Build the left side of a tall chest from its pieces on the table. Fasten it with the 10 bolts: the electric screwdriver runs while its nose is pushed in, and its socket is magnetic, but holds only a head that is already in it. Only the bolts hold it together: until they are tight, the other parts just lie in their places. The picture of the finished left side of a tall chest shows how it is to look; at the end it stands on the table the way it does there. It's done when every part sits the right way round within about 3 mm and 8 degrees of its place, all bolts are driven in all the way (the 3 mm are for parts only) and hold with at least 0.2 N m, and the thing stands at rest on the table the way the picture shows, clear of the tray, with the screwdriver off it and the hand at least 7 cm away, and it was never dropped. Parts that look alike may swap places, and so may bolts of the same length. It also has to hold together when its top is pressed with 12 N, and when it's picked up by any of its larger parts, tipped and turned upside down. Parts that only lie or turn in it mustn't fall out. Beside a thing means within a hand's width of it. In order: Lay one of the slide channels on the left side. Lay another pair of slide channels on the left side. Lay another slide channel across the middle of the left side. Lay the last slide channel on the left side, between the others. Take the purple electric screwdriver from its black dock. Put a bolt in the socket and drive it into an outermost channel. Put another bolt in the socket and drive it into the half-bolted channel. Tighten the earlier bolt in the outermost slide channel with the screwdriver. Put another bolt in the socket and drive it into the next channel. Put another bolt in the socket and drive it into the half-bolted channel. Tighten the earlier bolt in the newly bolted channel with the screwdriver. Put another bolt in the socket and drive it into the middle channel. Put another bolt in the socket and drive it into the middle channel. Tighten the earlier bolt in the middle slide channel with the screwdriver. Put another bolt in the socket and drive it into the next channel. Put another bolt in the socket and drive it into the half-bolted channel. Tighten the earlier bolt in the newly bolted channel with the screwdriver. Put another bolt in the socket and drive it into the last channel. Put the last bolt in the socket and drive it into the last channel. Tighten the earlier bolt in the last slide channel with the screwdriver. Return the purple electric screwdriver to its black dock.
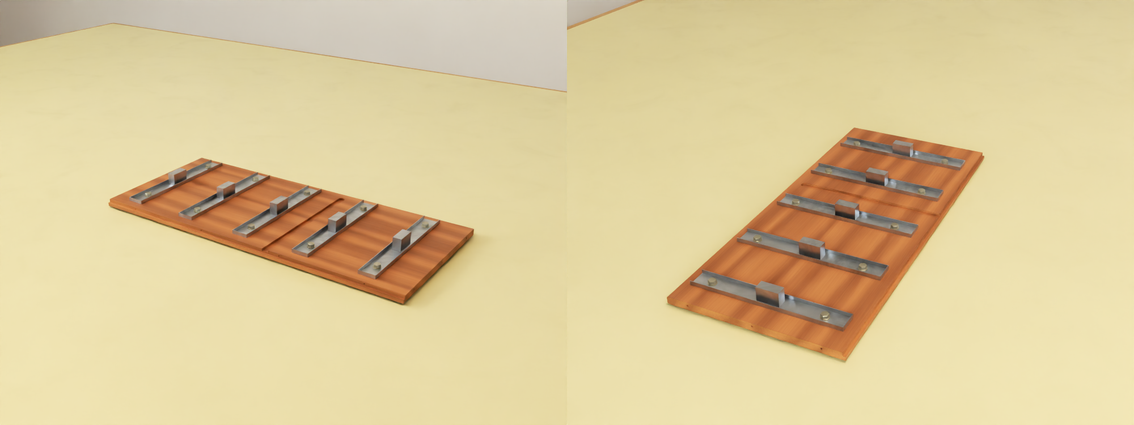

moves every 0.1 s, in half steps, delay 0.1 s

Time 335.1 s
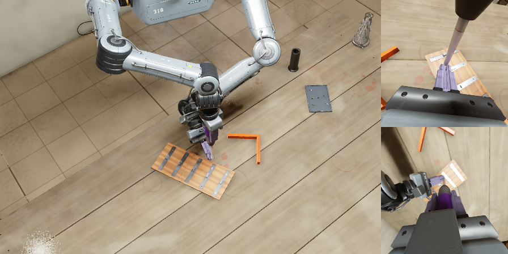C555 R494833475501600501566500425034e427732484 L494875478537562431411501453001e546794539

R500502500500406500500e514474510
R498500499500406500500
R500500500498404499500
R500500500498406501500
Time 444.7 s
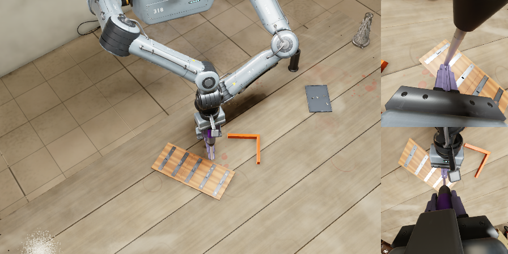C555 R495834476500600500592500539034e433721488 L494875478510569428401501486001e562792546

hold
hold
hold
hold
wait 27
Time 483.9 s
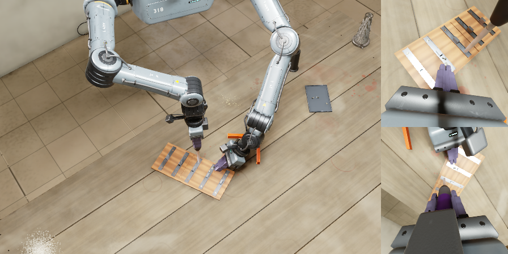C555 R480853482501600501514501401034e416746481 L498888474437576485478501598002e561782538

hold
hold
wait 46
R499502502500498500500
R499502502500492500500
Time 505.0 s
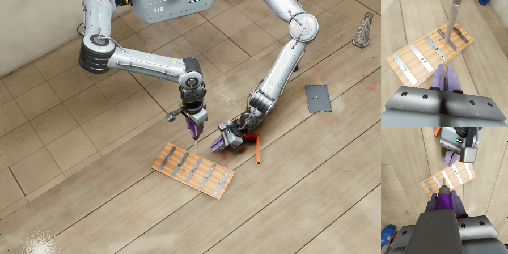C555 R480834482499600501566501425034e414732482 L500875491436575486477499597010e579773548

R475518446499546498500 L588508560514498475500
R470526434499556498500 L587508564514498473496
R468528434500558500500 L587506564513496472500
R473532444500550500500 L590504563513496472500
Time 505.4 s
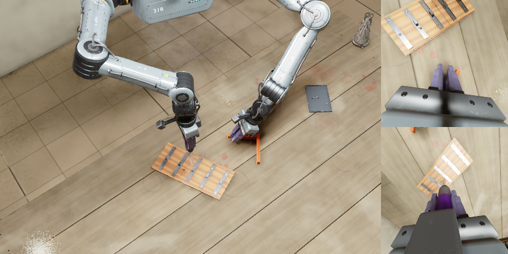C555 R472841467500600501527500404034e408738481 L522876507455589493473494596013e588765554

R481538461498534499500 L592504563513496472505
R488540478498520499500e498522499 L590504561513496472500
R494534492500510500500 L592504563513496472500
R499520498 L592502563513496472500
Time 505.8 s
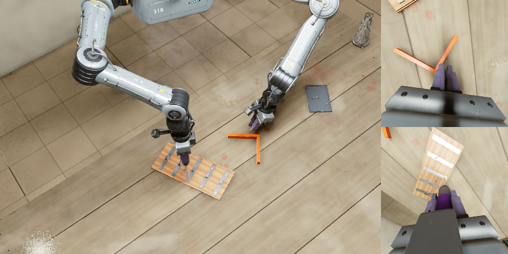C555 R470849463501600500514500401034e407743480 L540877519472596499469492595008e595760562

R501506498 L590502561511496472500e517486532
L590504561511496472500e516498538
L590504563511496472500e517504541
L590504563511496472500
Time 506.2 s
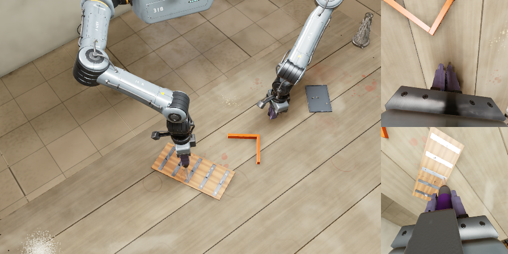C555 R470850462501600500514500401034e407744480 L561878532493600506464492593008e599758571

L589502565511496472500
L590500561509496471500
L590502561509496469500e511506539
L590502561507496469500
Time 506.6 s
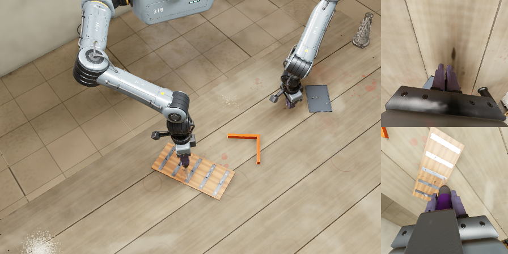C555 R470850463501600500514500401034e407744480 L582878546515598513460494591008e602758579

R500500500 L590500563507496471500
L586498560506496473500e508506536
L579502555508496475500
L563512546506496479500
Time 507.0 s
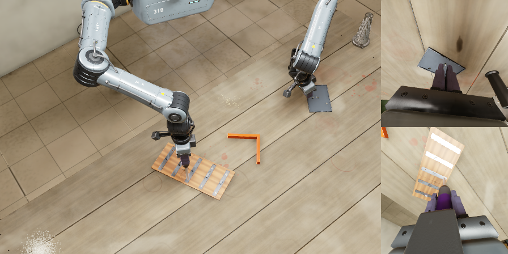C555 R470850463501600500514500401034e407744480 L601878560535592519456498590008e604759587

L543528530503498484500
L524538516501500490500
L510536507
L502524501
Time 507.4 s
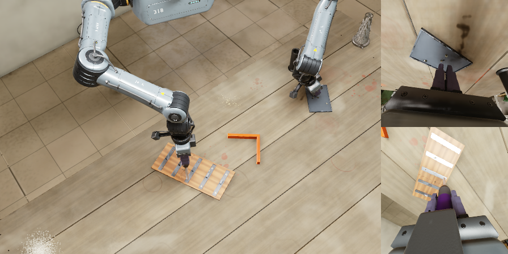C555 R470850463501600500514500401034e407744480 L608885564542588521455500589008e603763585

hold
hold
hold
hold
hold
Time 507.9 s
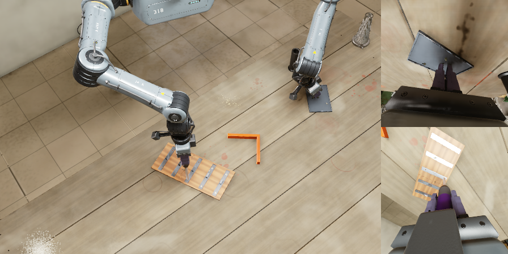C555 R470850463501600500514500401034e407744480 L608886564542588520455500589008e603764585

hold
hold
hold
hold
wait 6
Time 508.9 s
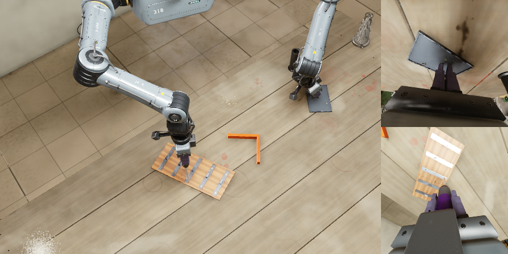C555 R470850463501600500514500401034e407744480 L608886564542589520455500589008e603764585

hold
hold
hold
hold
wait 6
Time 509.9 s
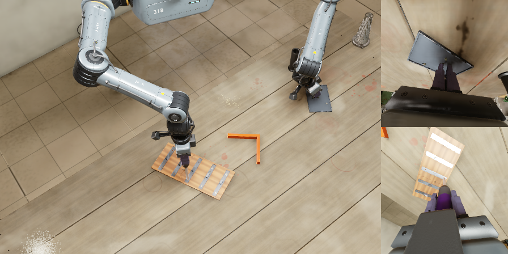C555 R470850463501600500514500401034e407744480 L608886564542589520455500589008e603764585

hold
hold
hold
hold
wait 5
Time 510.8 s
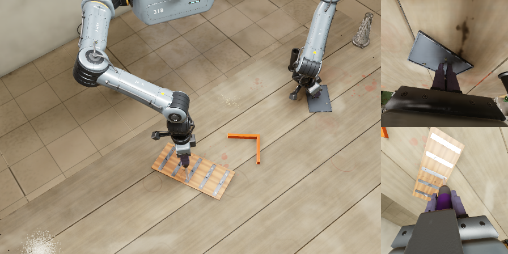C555 R470850463501600500514500401034e407744480 L608886564542589520455500589008e603764585

hold
hold
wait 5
R500500500 L500502500
R499502502 L500504500
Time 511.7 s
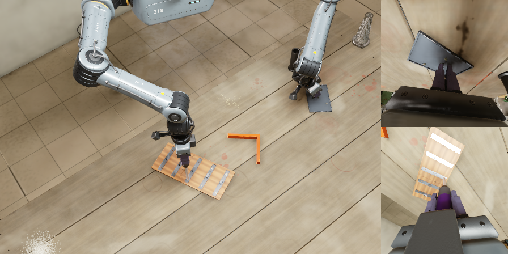C555 R470850463501600500514500401034e407744480 L608887564542589520455501589008e603764584

R499504504 L500506500
R499504502 L500510500
L500510500500498500500
R502498499 L501508498
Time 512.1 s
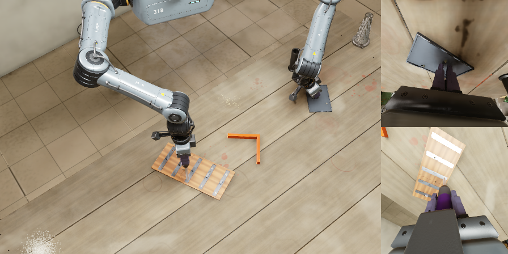C555 R470851463501600500514500401034e407745480 L608889564542588521455500589008e602765584

R502498501
hold
hold
R499498498
R499500498
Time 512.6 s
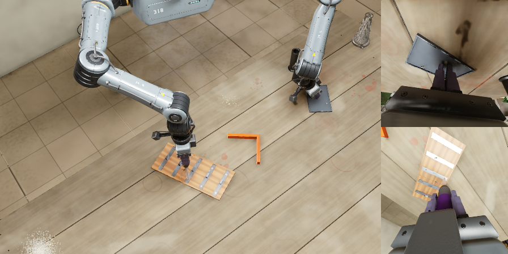C555 R470851463501600500514500401034e407745480 L608889564542589521454500589008e602765583

hold
R500500500
hold
hold
hold
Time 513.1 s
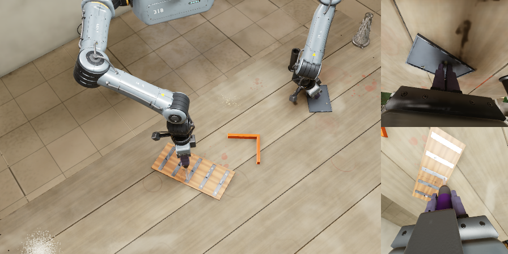C555 R470852463501600500514500401034e407745480 L608889564542589521454500589008e602765583

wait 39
L498502499
R500500500 L498504499499502502500
R501502498 L501506498
hold
L500502500
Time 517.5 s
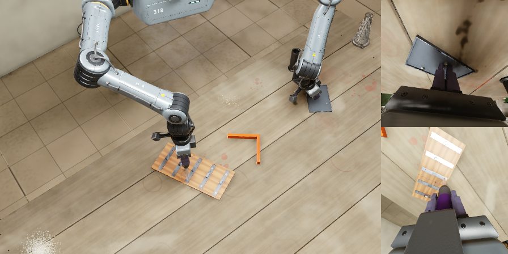C555 R470852463501600500514500401034e408746480 L608890564541589520455500589008e602765583

R502498499 L500502500
R502498501
hold
R499498502
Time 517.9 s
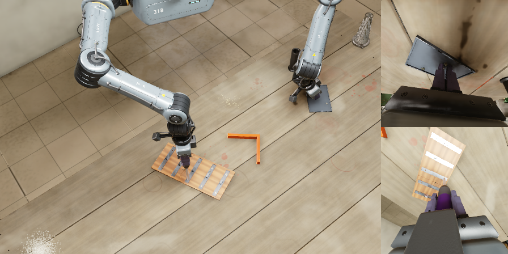C555 R470852463501600500514500401034e408746480 L608890564541589520455500589008e602766583

R498498501
hold
R499498498
R499500498
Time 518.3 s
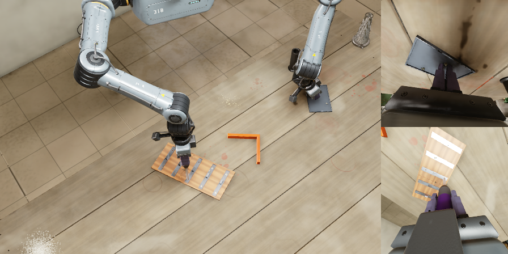C555 R470852463501600500514500401034e407746480 L608890564541589520455500589008e602766583

hold
R500500500
L500502500500500500492
hold
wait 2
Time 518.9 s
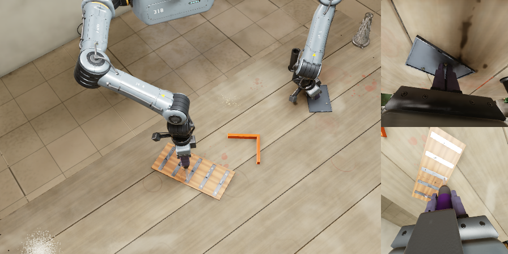C555 R470853463501600500514500401034e408746480 L608890564541589520455500589008e602766583

hold
hold
hold
hold
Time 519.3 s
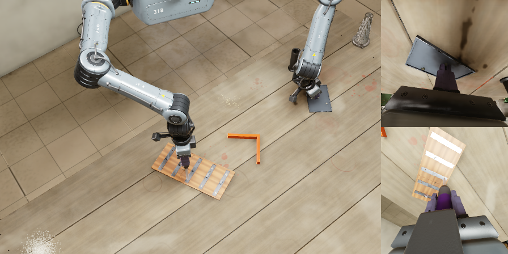C555 R470853463501600500514500401034e408746480 L608890564541589520455500589002e602766583

hold
hold
hold
hold
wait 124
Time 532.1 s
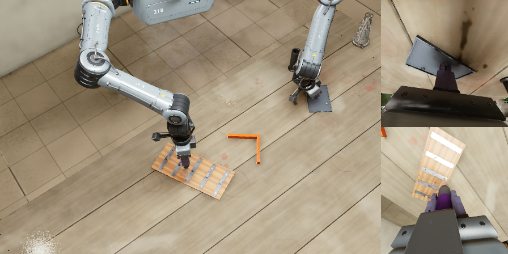C555 R470853463501600500514500401034e408746480 L608890564541589520455500589002e602766583

hold
hold
hold
hold
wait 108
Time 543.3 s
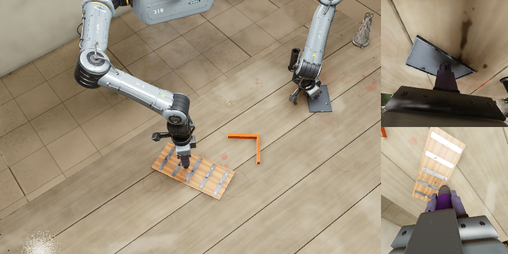C555 R470853463501600500514500401034e408746480 L608890564541589520455500589002e602766583

hold
hold
hold
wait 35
R500500500 L500492500
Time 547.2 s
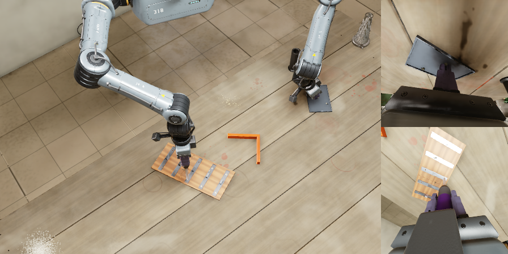C555 R470853463501600500514500401034e408746480 L608890564541589520455500589002e602766583

L500480500
R500502500 L497462497
R500506500 L490448491498500501500
L473454477496500505500
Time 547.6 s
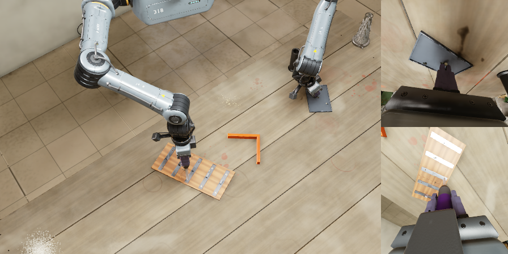C555 R470853463500600500514500401034e408746480 L606881562540590519455501589002e604761587

R500506500 L458472460493498510500
R500506500 L440488442489498515500
L430500435486498519500
L423504431486496519500
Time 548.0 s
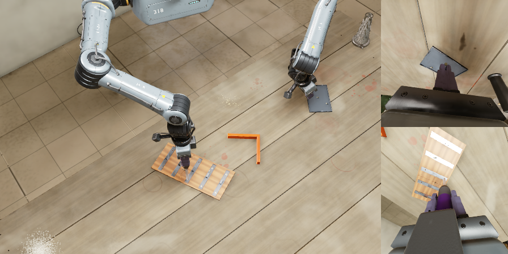C555 R470853463500600500514500401034e408746480 L592879550529595511454503588002e604760584

L420504428486496519500
R500506500 L420502426485498521500
L422502426485498521500
L424502427485496521500
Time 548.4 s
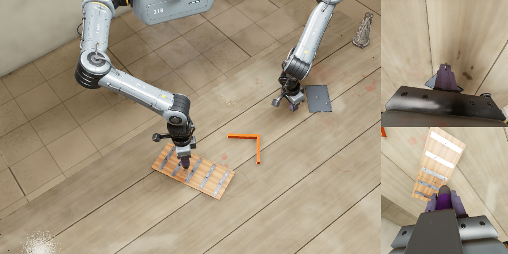C555 R470853463500600500514500401034e408746480 L576879535516599503451505587002e601763577

L422502426485496521500e485508466
L422502428485498521500
L420502426485498521500
L423502429485496521500
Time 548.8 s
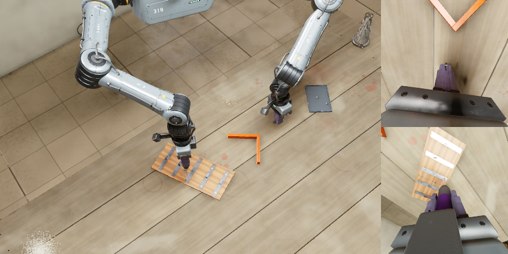C555 R470853463500600500514500401034e408746480 L558880519500600492448506585002e597766569

L423498429485496521500
L423500429485498521500
L422500428485498521500
L423500429487496521500
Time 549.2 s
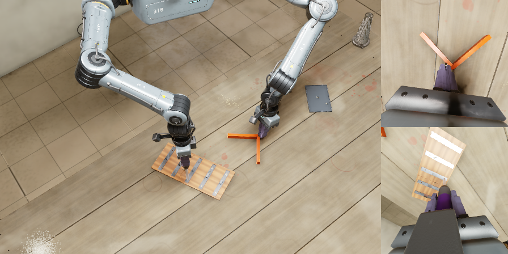C555 R470853463500600500514500401034e408746480 L540880503484597482445507583002e592771562

R500502500 L423498429487496521500
R500500500 L422498428488498519500e467520465
R500500500 L422496426485498521500
L422498426487498521500
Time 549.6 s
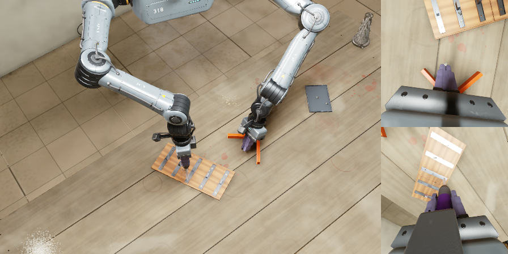C555 R470853463500600500514500401034e408746480 L522879487469591472442505581002e584776555

L423500431487496521500
L423496431487496521500
L428498434488498519500
L440498442489498515500
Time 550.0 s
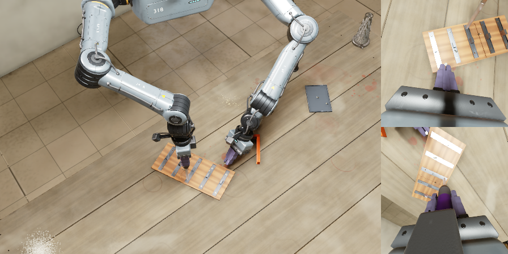C555 R470853463500600500514500401034e408746480 L503879470455581463440503580002e574782548

L453500456492498514500
L462508466495498511500
L466520473496500507500
L471530479
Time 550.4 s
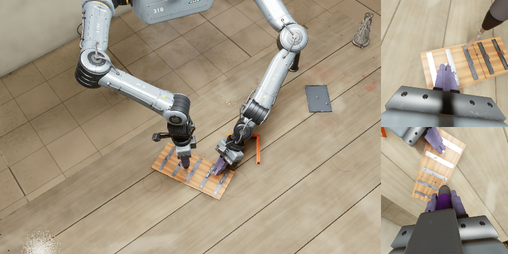C555 R470853463500600500514500401034e408746480 L495881463449576460439501579002e565787544

L478536483
L486528490
L494518494
L499512498
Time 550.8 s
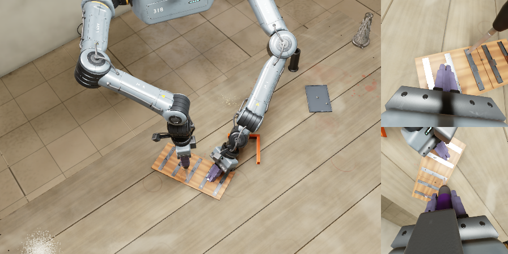C555 R470853463500600500514500401034e408746480 L492887460449576460439502579002e558790542

L498508499
L498508499
L498508499
hold
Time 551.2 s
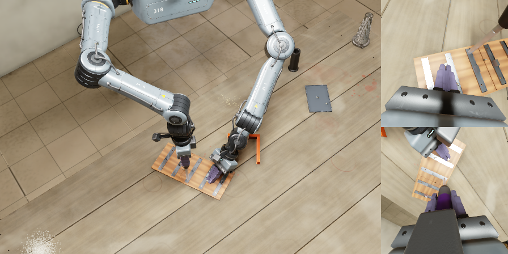C555 R470853463500600500514500401034e408746480 L491888460449576460439502579002e557791542

hold
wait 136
R500504500
R500506500
hold
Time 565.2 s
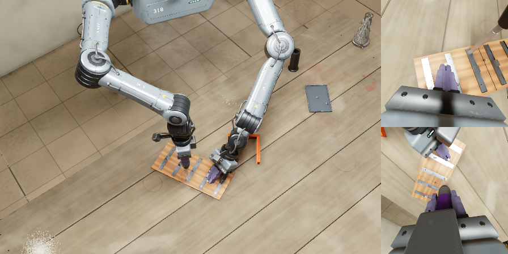C555 R470853463500600500514500401034e408746480 L491888460449576460439502579002e557791542

hold
R499504502
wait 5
R500502500
hold
R500500500
